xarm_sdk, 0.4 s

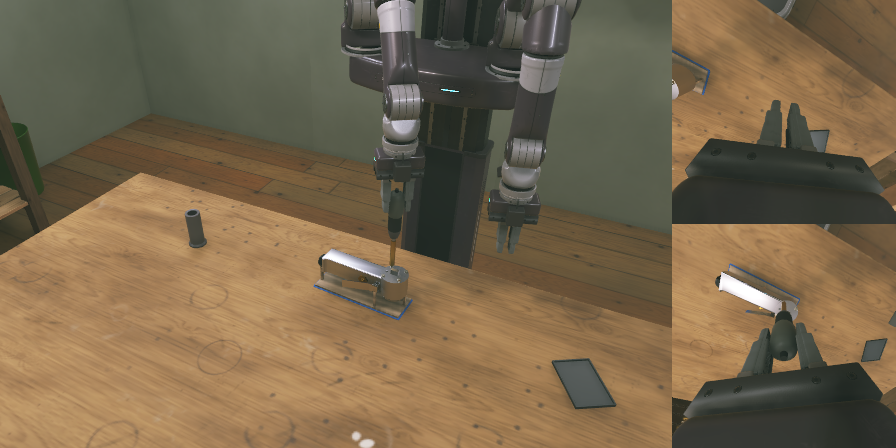R 435 68 258, 0 0 -100, -55 83 0, 34. L 352 290 172, 0 0 -100, -32 95 0, 13. Base. Camera 1332 421 861, -72 -40 -56, -48 88 -1
right.set_servo_cartesian([435.3, 67.9, 258.1, -179.8, 0.1, -146.4])
right.set_gripper_position(310)
left.set_servo_cartesian([351.8, 289.9, 172.4, 179.9, 0.2, -161.2])
left.set_gripper_position(113)
base.move(0.0, 0.0, 0.0)

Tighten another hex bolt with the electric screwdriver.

right.set_servo_cartesian([434.8, 65.6, 252.2, -180.1, 0.2, -146.4])
right.set_gripper_position(0)
left.set_servo_cartesian([352.1, 290.1, 172.4, 179.8, 0.1, -161.2])
